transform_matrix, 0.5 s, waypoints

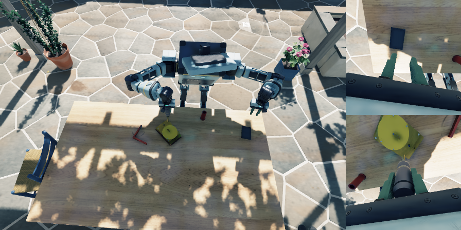R 444 -233 1022, -1 1 -100, 0 -100 -1, 34. L 441 394 1039, 15 0 -99, -23 -97 -3, 30. Base. Camera 1157 -151 2187, -50 -3 -86, -6 100 0
right matrix: 1.000 0.000 -0.013 0.444 0.000 -1.000 0.011 -0.233 -0.013 -0.011 -1.000 1.022; gripper: 0.034
left matrix: 0.963 -0.226 0.146 0.441 -0.229 -0.973 0.001 0.394 0.142 -0.034 -0.989 1.039; gripper: 0.030
base: 0.000 0.000 0.000

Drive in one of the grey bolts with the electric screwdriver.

right matrix: 1.000 0.000 -0.013 0.439 0.000 -1.000 0.011 -0.224 -0.013 -0.011 -1.000 1.023; gripper: 0.024
